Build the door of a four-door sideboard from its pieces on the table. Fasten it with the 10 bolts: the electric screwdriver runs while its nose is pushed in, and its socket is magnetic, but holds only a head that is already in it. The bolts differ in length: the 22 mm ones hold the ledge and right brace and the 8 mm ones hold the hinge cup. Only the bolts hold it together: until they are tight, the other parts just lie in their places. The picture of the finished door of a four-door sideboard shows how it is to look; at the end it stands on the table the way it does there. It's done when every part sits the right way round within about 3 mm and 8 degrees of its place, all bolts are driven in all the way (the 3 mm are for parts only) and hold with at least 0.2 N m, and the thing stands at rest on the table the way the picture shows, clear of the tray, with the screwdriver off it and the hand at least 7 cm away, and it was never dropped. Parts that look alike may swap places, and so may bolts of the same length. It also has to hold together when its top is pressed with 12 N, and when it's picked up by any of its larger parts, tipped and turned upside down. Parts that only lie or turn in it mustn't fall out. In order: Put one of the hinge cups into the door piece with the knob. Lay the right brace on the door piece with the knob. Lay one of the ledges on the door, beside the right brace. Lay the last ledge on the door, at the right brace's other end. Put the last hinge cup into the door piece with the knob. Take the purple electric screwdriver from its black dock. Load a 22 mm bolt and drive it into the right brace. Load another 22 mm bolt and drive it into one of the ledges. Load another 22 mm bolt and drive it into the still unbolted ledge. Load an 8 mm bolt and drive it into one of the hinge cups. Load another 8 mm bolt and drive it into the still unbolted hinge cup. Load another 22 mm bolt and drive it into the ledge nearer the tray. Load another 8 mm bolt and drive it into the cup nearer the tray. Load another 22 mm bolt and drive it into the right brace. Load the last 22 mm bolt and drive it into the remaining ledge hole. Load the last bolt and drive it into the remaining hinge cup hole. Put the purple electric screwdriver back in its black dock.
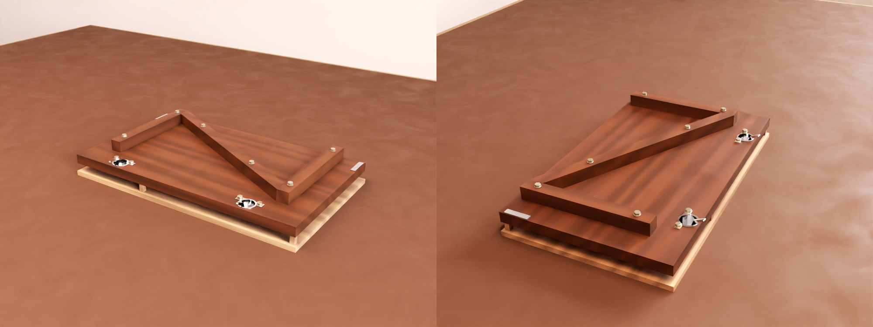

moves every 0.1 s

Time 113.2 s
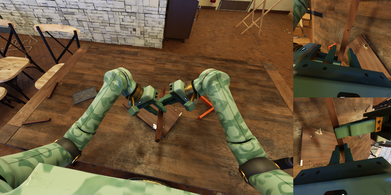C553 R512614323429570511431428510014e576605258 L511615313569571488430570513036e429610273

hold
hold
L500500499500500500464
hold
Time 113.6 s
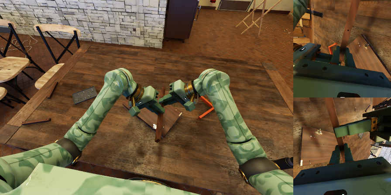C553 R512614323429570511431428510014e576605258 L511616314569571488430570513014e429610273

hold
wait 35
R499499500500500500526
hold
R500499499
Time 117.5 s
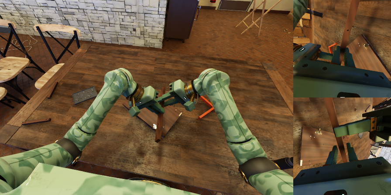C553 R512614323429570511431428510040e576605258 L512616313569571488430570513013e429610273

hold
R501499499 L499498500
R503497499 L497496500
R506494499 L494496502500499501500
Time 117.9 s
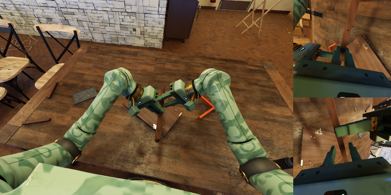C553 R512614323429570511431428510040e577605258 L511615313569571488430570513013e428610273

R512490498 L491500507499497505500
R518490496499500497500e514494502 L491508514498495509500e499493513
R524497493498500492500 L492522522497493515500
R530507490498500486500 L494534528496490520500
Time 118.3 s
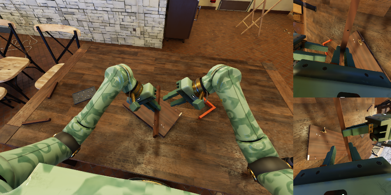C553 R520611321433574511427432511040e583602258 L507619319560580490420560506013e428607278

R537519487497500480500 L495539531497488523500e519489519
R541527484495500475500 L496540532498486524500
R543530483494500473500e522486499 L497541532499485525500
R543530483495500472500 L496540532500486524500
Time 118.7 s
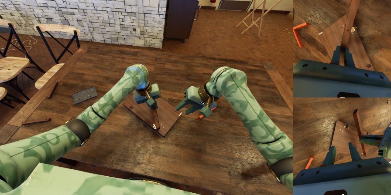C553 R537621315462592506409462514040e594597257 L504637333530595494405529486013e438602287

R540528484495499474500 L496537530502486522500
R535524485496499477500e511493499 L497532526503488519500
R525516489497500484500 L499522519503491514500
R515509493498500490500 L499513511502495508500
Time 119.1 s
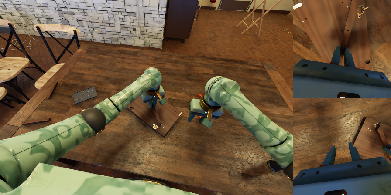C553 R552631309494600501401494515040e599593256 L502651344502600498405502470013e450595292

L500505504501498503500
L500501501
hold
R500500499
hold
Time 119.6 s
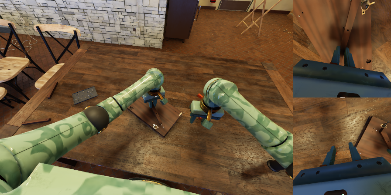C553 R554632308498600500401498514040e599593257 L502652345499600499405499468013e452594293

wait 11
L501500500
L502501500500499500500
L502502500
L502503501
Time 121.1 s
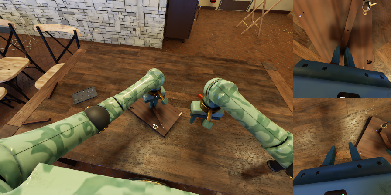C553 R554632308498600500401498514040e599593257 L502653345500600499406499467013e453593293

L503503501499499500500
L503502501
L502502501
L502503500500500499500
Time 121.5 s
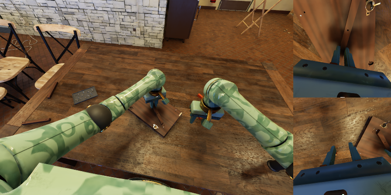C553 R554632308498600500401498514040e599593257 L503654346499600498406499466013e455592294

L501503500
L500503500
L499503500
L499502500
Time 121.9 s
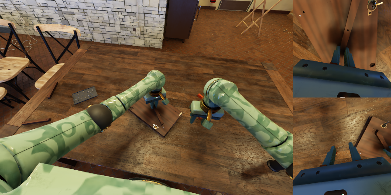C553 R554632308498600500401498514040e599593257 L504656346500600498406500466013e455592294

L499502499
L499502499
L500502499
hold
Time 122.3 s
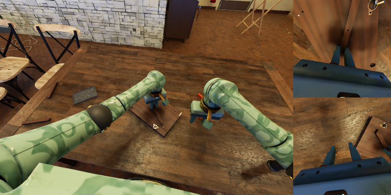C553 R554632309498600500401498514040e600593257 L504656346500600499406500466013e455592294

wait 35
L500501498
L501501499
hold
L501501500
L500501500
hold
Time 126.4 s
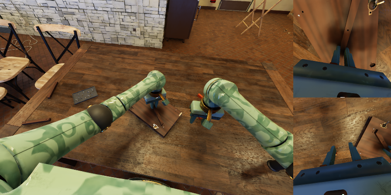C553 R554632309498600500401498514040e599593257 L504656346500600499406500466013e455592294

L499501500
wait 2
L499501499
L499501499498500500500
L500501499
hold
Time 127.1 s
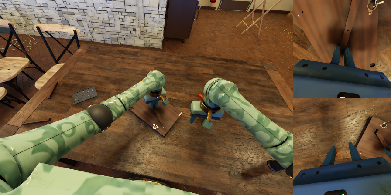C553 R554632309498600500401498514040e599593257 L504656346500600498406499466013e455592294

hold
hold
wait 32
L500501499499500500521
hold
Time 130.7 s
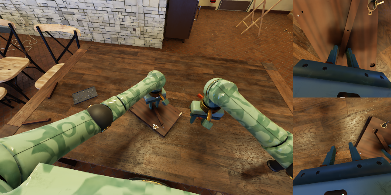C553 R554632308498600500401498514040e600593257 L504657346500600498406499466035e456592294

hold
R500499500
L500498500
L500495500
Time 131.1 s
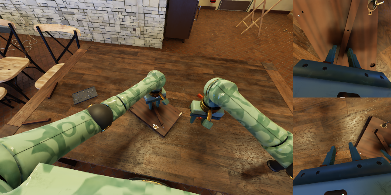C553 R554632309498600500401498514040e600593257 L504656346500600497406499466034e456592294

L500490500
L499484500
L499480501
L500479500
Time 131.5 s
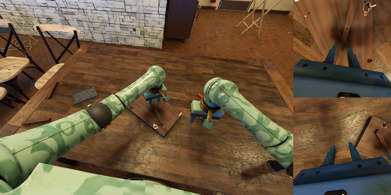C553 R554632309498600500401498514040e600593257 L504649346500600497406499466034e455592294

L500482499
L500488499
L500494499500500500500
hold
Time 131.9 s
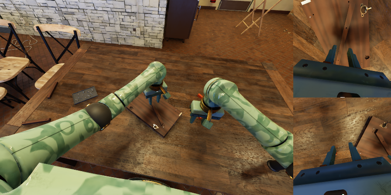C553 R554632309498600500401498514040e599593257 L504645346500600497406499466034e454591295

L500499500
hold
hold
L500500499
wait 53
L497499500500500500505
